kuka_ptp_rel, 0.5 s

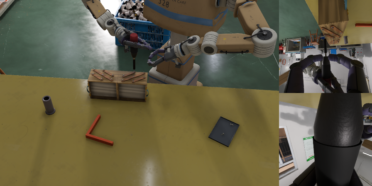R joints 66 37 -89 107 8 3 -22, 443 33 1070, 33 95 2, -95 32 3, 0, tips 0 24 142, 0 31 157. L joints 82 46 -98 123 -19 -12 -9, 390 32 979, 29 -81 -50, 94 34 0, 12, tips 0 14 130, 0 -14 131. Torso joints 497. Base. Camera 1282 576 1781, -60 -39 -70, -56 83 1

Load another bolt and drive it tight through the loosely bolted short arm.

R: PTP_REL {A1 -0.48, A2 -0.28, A3 -0.15, A4 -0.71, A5 0.29, A6 0.51, A7 -0.44}
L: GRIP(11.4)
